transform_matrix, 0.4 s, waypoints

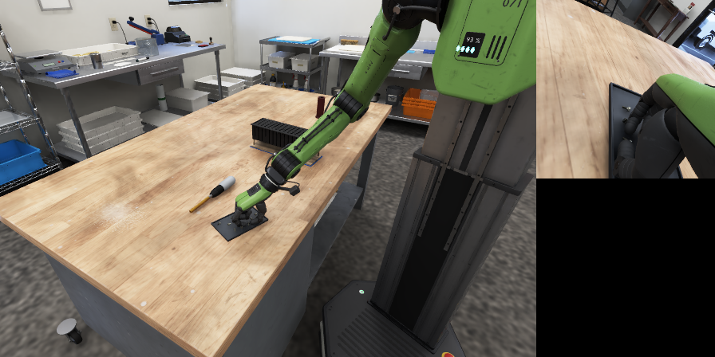R 370 -378 -1, 10 -4 -99, 92 -37 11, 3, tips 17 35 105, 18 60 108, 6 44 74, -10 40 66. Base. Camera 765 183 606, -54 -64 -54, -76 65 0
matrix: 0.370 0.923 0.105 0.370 0.929 -0.368 -0.037 -0.378 0.004 0.111 -0.994 -0.001; gripper: 0.003; thumb: 0.017 0.035 0.105; index: 0.018 0.060 0.108; middle: 0.006 0.044 0.074; ring: -0.010 0.040 0.066
base: 0.000 0.000 0.000

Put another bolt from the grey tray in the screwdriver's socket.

matrix: 0.372 0.923 0.104 0.370 0.928 -0.370 -0.038 -0.379 0.003 0.110 -0.994 -0.004; gripper: 0.000; thumb: 0.017 0.038 0.106; index: 0.018 0.054 0.107
base: 0.000 0.000 0.001
